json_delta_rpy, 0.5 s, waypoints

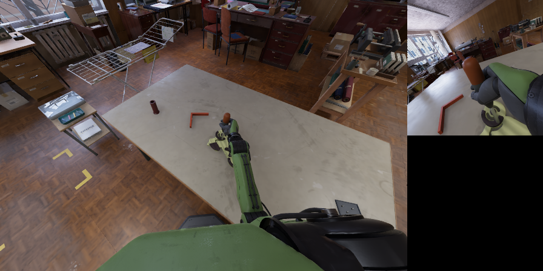R 615 -148 909, 68 54 -50, 66 -74 11, 1, tips 15 46 122, 23 63 123, 7 60 123, -10 45 57. Base. Head -5 54. Camera 121 -6 1489, 59 -5 -81, -9 -100 0

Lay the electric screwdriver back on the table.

{"arm": {"position": {"x": -0.5, "y": 0.2, "z": -9.1}, "rotation": {"roll": 0.4, "pitch": 0.6, "yaw": -0.1}, "grip": 0.00, "thumb": {"thumb_x": -4.8, "thumb_y": 19.0, "thumb_z": -10.0}, "index": {"index_x": -1.1, "index_y": -4.8, "index_z": -0.9}, "middle": {"middle_x": -0.8, "middle_y": -8.3, "middle_z": -4.6}, "ring": {"ring_x": 0.1, "ring_y": -1.0, "ring_z": -0.7}}}
